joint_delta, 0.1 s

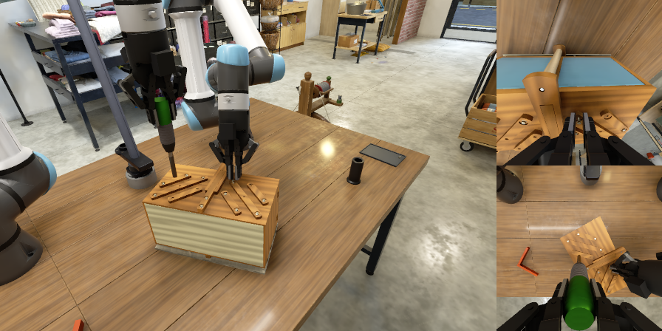R joints 34 -4 87 83 90 35, 360 -53 394, 0 0 -100, 0 100 0, 31. L joints 22 -9 129 142 80 -37, 414 82 204, 27 -31 -91, 87 49 9, 10. Camera 854 -306 619, -58 58 -57, 72 70 -3

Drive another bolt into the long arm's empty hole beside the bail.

R519557450510498518490 L496486493478497496500
